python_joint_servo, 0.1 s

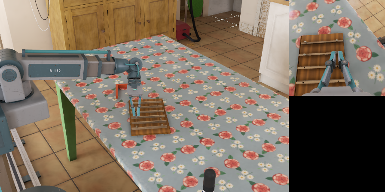R joints 10 80 47 47 -36 -93 -69, 523 -214 56, -28 -55 -79, -89 46 -1, 6. Torso joints 605. Base. Camera -124 -1386 914, 44 75 -50, 86 -52 -2
arm.servo_j([0.168, 1.390, 0.047, 0.047, -0.622, -1.616, -1.208])
arm.gripper.move(0.006)
torso.move(0.605)
base.move(0.000, 0.000, 0.000)

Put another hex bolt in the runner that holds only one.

arm.servo_j([0.170, 1.363, 0.048, 0.048, -0.627, -1.590, -1.188])
arm.gripper.move(0.005)
